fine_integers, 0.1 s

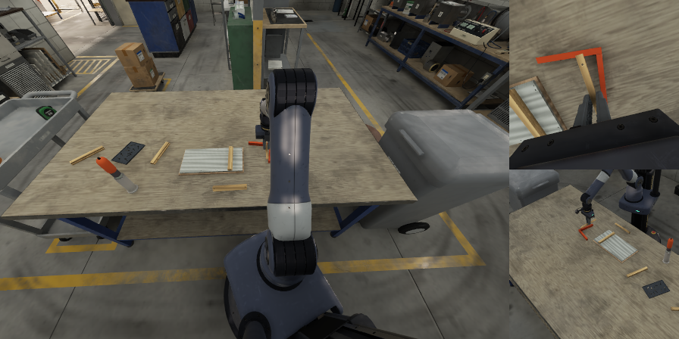R 540 -190 72, 0 0 -100, -39 -92 0, 10. Base. Camera 9 122 688, 55 -25 -80, -42 -91 0
54026,-19040,7212,30743,-6260,-23,1034,0,0,0

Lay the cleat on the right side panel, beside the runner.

55058,-13880,7085,30854,-6148,5,0,-9,-20,0
